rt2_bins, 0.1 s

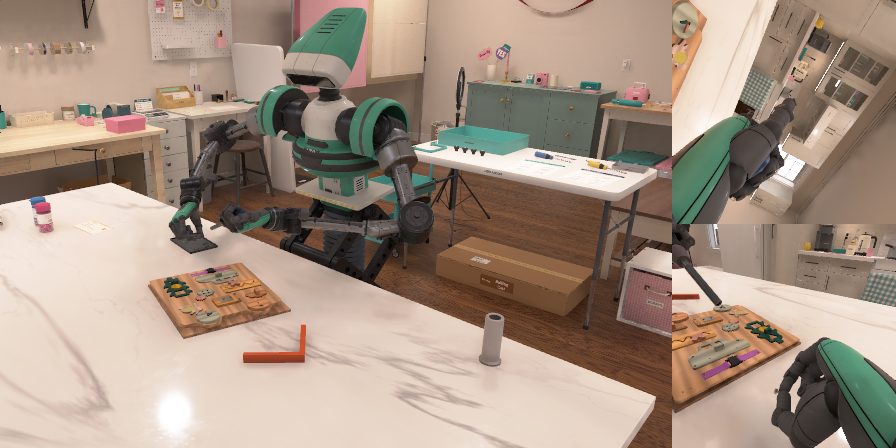R 468 -149 60, 4 60 -80, 95 22 21, 0, tips 18 39 106, 19 51 108, 7 45 66, -10 42 58, -22 41 53. L 554 111 272, 55 -39 74, -83 -15 53, 0, tips 66 -95 79, 22 -37 74, 5 -36 73, -11 -29 66, -28 -39 71. Base. Camera 1405 1267 713, -70 -63 -34, -68 74 2

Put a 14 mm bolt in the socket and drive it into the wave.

0 131 134 130 137 133 119 254 128 128 128 128 128 128 128 128 128 128 128 128 128 128 128 128 128 128 128 128 128 255 128 128 128 128 128 128 128 128 128 128 128 128 128 128 128 128 128 128
